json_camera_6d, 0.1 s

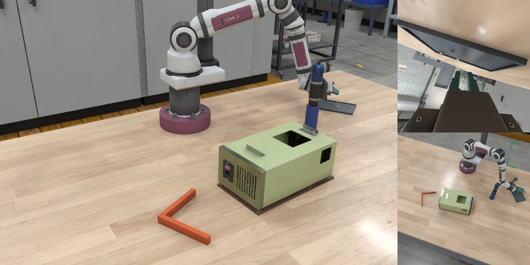R 499 -149 1540, 60 6 80, -80 1 60, 17. Camera 583, 0 -90 -44
{"arm": {"position": [0.499, -0.149, 1.540], "rotation": [-0.031, 0.998, -0.057, -0.801, 0.009, 0.598], "gripper": 0.017}}

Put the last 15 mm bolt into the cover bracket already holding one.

{"arm": {"position": [0.499, -0.140, 1.526], "rotation": [-0.140, 0.990, 0.021, -0.731, -0.118, 0.672], "gripper": 0.017}}
